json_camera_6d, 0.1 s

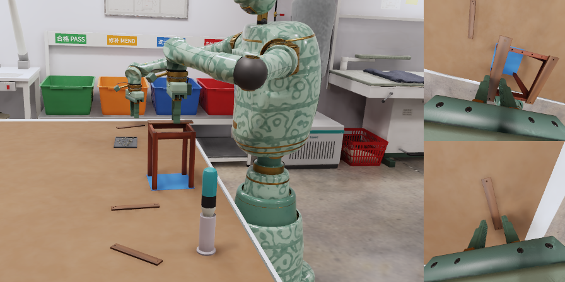R -376 -127 2232, -5 96 29, -56 -27 78, 33. L -114 -71 1457, -4 96 27, -24 -27 93, 22. Base. Camera 588, 5 -96 -28
{"right": {"position": [-0.376, -0.127, 2.232], "rotation": [-0.825, 0.121, -0.551, -0.562, -0.266, 0.783], "gripper": 0.033}, "left": {"position": [-0.114, -0.071, 1.457], "rotation": [-0.970, 0.025, -0.242, -0.239, -0.273, 0.932], "gripper": 0.022}, "base": [0.000, 0.000, 0.000]}

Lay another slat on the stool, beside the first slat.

{"right": {"position": [-0.376, -0.127, 2.232], "rotation": [-0.825, 0.121, -0.552, -0.562, -0.266, 0.783], "gripper": 0.033}, "left": {"position": [-0.108, -0.059, 1.463], "rotation": [-0.969, 0.024, -0.247, -0.245, -0.237, 0.940], "gripper": 0.016}, "base": [0.000, 0.000, 0.000]}
